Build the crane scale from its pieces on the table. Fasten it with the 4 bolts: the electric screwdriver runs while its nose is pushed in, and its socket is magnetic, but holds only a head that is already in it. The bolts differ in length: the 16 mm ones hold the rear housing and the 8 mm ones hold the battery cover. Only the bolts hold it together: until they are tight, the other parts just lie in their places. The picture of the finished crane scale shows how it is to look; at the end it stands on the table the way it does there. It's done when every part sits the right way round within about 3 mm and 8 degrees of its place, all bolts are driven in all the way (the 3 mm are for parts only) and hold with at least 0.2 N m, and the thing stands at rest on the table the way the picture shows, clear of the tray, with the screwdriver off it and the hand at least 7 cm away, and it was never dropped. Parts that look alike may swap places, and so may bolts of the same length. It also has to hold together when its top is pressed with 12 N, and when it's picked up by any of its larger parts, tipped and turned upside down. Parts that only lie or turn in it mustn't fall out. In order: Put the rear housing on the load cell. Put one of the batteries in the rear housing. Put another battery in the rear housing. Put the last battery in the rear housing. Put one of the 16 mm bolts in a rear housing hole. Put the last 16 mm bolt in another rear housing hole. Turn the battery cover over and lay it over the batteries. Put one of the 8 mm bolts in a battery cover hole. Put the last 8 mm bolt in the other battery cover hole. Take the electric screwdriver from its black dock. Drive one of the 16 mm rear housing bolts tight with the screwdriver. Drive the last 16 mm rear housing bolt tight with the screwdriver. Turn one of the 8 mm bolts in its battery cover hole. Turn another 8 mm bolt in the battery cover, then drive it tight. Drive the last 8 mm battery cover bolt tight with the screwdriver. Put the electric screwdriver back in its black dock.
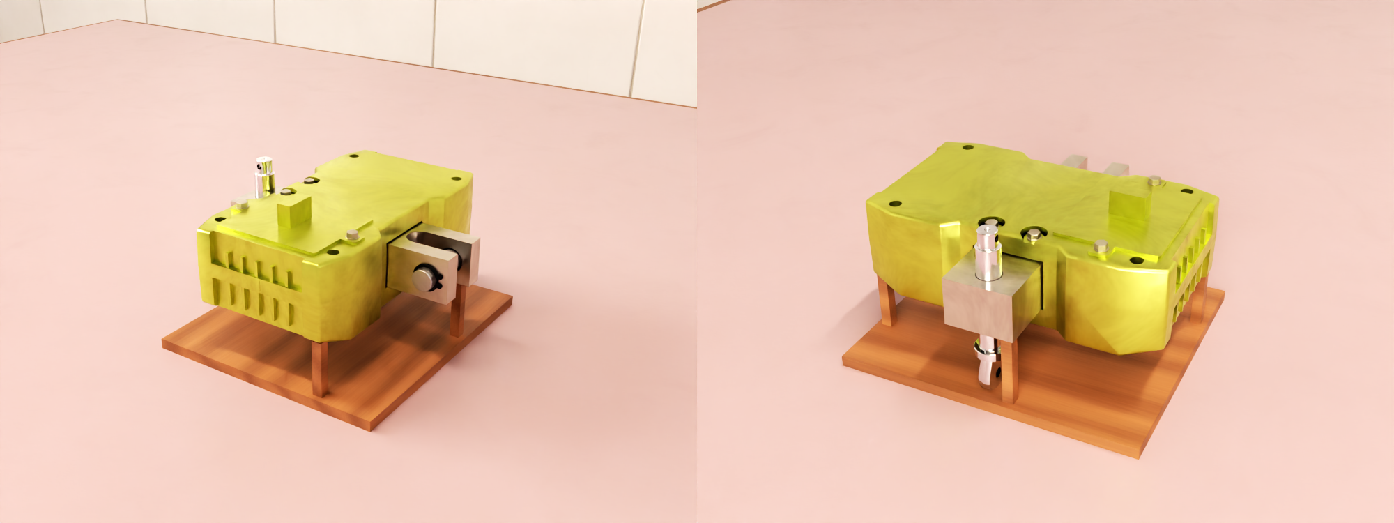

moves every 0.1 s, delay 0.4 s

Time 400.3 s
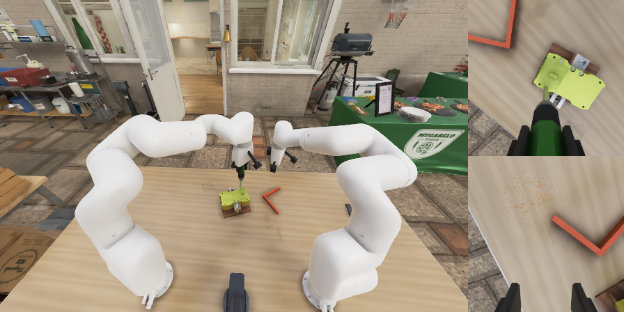C542 R558667409501600500460500408050e577573309 L508643383501600502426502433032e434569305

L498509498
hold
hold
hold
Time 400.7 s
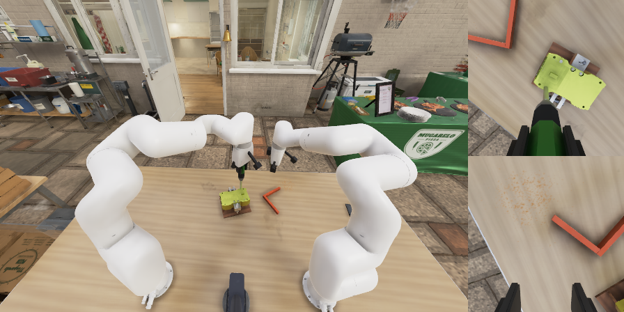C542 R558667409501600500460500408050e577573309 L509643383501600502426502433032e434569305

L498508499
hold
L498508499
hold
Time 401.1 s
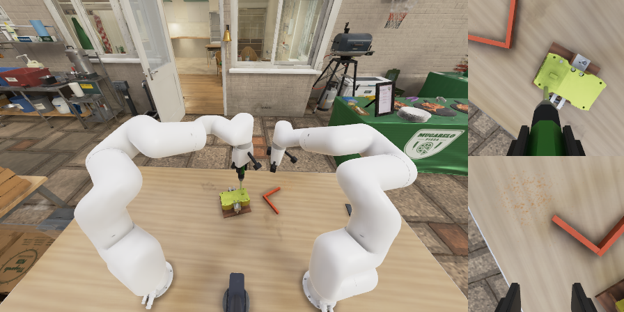C542 R558667409501600500460500408050e577573309 L508643382501600502426502433032e434569305

hold
hold
hold
hold
